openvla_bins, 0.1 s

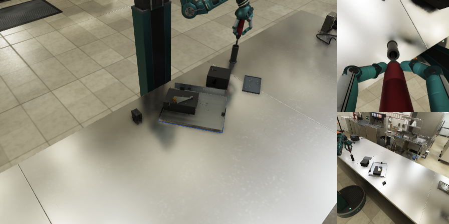R 416 -468 1536, -4 71 70, -91 -32 28, 28, tips 0 -21 151, 21 12 152, -19 11 151. Base. Camera 932, 0 -72 -69

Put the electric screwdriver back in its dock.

128 136 135 128 128 128 23 128 128 128 128 128 128 128 128 128 128 128 128
